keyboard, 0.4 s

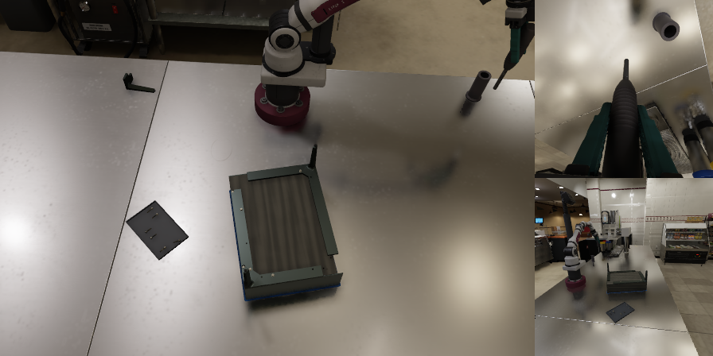R 638 836 912, 30 92 -26, 65 1 76, 32. Camera 1108, 0 84 54, 100 0 0

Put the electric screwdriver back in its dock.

> d9 f11 w78 q11 x32
